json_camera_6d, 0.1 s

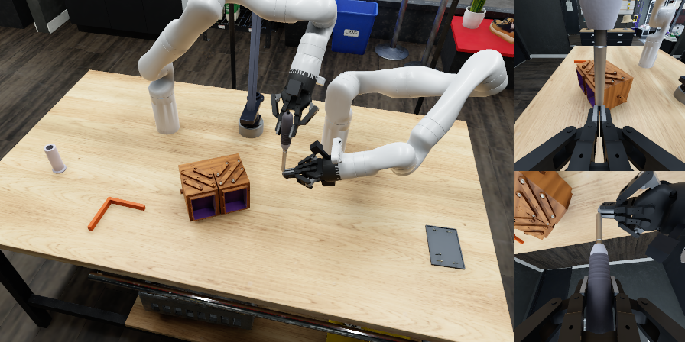R 79 -115 1085, -30 95 11, 90 32 -31, 29. L 101 6 1197, -91 12 40, 22 -69 69, 2. Camera 1046, 1 -71 -70
{"right": {"position": [0.079, -0.115, 1.085], "rotation": [0.327, -0.006, 0.945, 0.897, 0.316, -0.308], "gripper": 0.029}, "left": {"position": [0.101, 0.006, 1.197], "rotation": [-0.355, -0.718, -0.599, 0.217, -0.686, 0.694], "gripper": 0.002}}

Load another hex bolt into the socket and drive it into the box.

{"right": {"position": [0.082, -0.106, 1.093], "rotation": [0.326, -0.004, 0.945, 0.898, 0.314, -0.308], "gripper": 0.000}, "left": {"position": [0.101, 0.004, 1.196], "rotation": [-0.350, -0.719, -0.600, 0.218, -0.686, 0.694], "gripper": 0.000}}
